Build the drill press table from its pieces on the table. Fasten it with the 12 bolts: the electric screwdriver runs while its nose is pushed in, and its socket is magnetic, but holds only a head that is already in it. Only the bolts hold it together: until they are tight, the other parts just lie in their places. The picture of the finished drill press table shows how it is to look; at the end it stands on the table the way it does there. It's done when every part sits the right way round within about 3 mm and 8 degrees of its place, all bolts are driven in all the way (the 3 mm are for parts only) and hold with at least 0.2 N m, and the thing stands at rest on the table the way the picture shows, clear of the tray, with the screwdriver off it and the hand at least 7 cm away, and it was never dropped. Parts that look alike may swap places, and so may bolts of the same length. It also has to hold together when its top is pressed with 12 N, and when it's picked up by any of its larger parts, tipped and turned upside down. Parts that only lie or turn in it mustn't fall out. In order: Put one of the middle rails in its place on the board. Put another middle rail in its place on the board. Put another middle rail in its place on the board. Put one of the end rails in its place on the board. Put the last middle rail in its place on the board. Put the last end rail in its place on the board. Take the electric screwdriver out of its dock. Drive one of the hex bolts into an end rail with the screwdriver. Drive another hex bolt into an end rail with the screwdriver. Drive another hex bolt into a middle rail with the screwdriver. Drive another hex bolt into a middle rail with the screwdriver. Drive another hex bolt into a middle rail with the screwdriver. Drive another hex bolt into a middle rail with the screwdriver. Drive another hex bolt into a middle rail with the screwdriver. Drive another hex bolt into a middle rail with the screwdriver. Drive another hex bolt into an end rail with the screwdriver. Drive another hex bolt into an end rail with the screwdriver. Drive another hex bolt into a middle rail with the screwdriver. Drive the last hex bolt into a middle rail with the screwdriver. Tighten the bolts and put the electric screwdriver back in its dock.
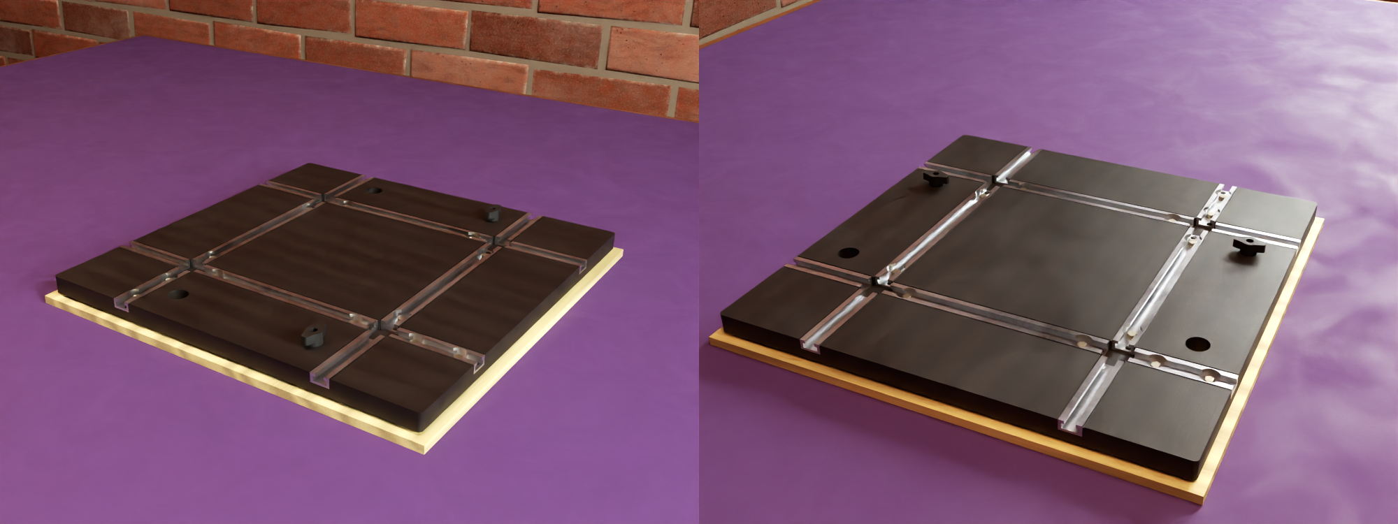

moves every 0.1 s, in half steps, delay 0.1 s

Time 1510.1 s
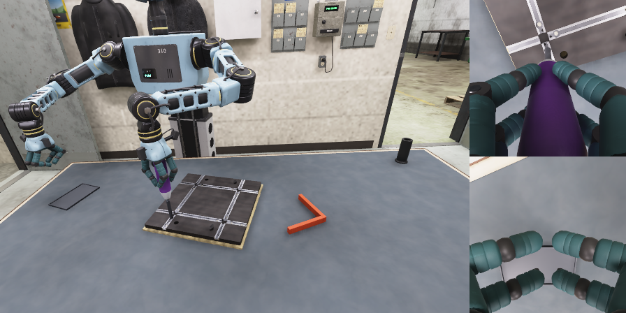C527 R316609462499600499536501593006t519489609i519511609m481511609r481489609e306546537 L443595404502600502582499443008t521511630i519487630m481493628r481509629e503538448

L504500503
L504492503
L502484500e498488498
L502472500
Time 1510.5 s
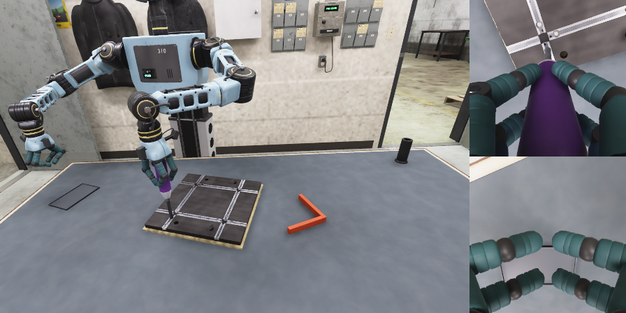C527 R316609462499600499536501593006t519489609i519511609m481511609r481489609e306546537 L443595404502600502582499443007t521511629i519487630m481493628r481509628e504538448

L500456500
L500448502
L500454502
L500466502
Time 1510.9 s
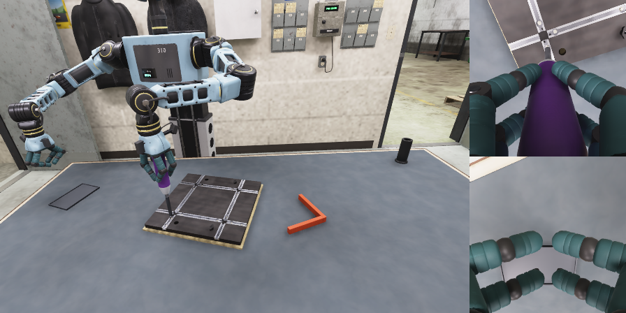C527 R316609462499600500536501593006t519489609i519511609m481511609r481489609e306545537 L443589403502600502582499443008t521511629i519487630m481493628r481509629e504535447

L502478500
hold
L502494502
hold
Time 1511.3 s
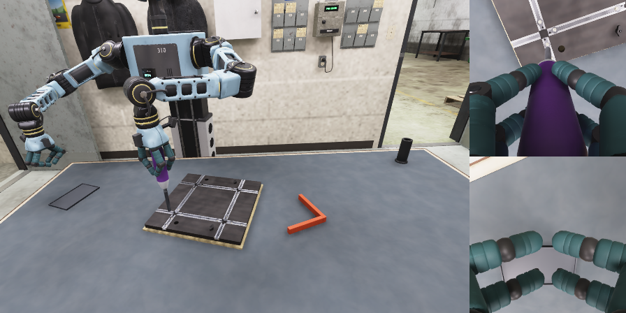C527 R316609462499600500536501593006t519489609i519511609m481511609r481489609e306545537 L443585403502600502582499443008t521511629i519487630m481493628r481509629e504534447

hold
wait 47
L505496503500502500500
L512496509500508500500
L520498512500514500500
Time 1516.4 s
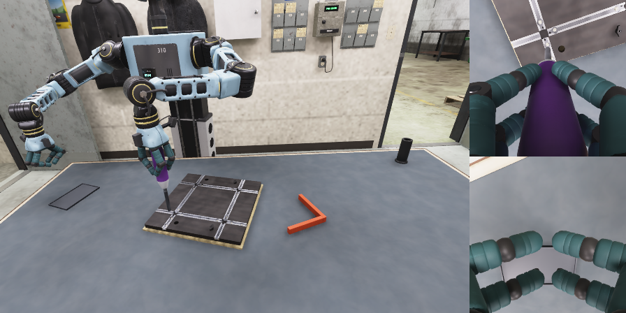C527 R316609462499600499536501593006t519489609i519511609m481511609r481489609e306545537 L443585403502600502582499443007t521511629i519487630m481493628r481509629e504534447

L527502518500518500500
L531508519500520500500
L530516521502520500500
L527520516502518500500
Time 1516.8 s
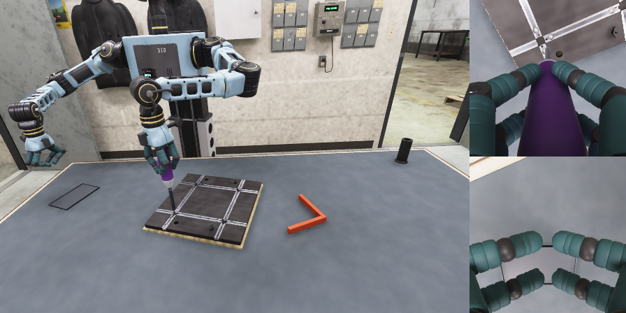C527 R316609462499600499536501593006t519489609i519511609m481511609r481489609e306545537 L447586406502600502577499436007t521511629i519487630m481493628r481509629e508534448

L518524512
L511524508500506500500
L505518505
L502512502
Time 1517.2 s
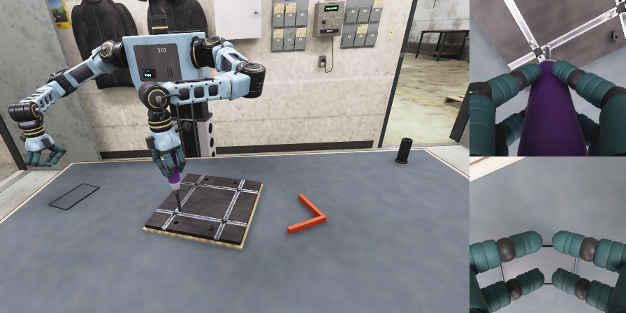C527 R316609462499600499536501593006t519489609i519511609m481511609r481489609e306545537 L450590407502600503571500430007t521511629i519487630m481493628r481509629e511535450

hold
L502500502
hold
hold
